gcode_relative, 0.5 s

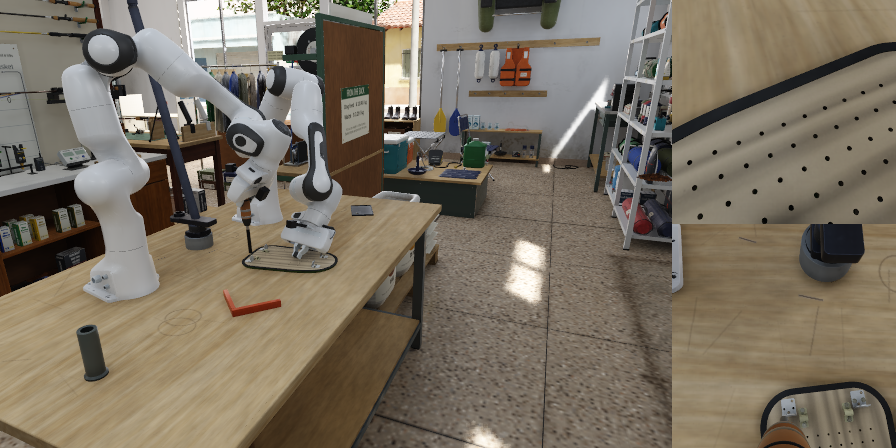R 277 -75 219, -54 -1 -84, -2 100 0, 33. L 412 8 26, -18 -68 -71, -96 27 -1, 0. Camera 1134 -1221 605, -40 86 -32, 91 42 -2

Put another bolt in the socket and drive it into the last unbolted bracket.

T1 G91 G1 X-9.9 Y-0.3 Z-3.1 A0.0 B0.0 C0.0 S22.8
T2 G91 G1 X0.3 Y-0.2 Z-1.3 A0.0 B0.0 C0.0 S4.7
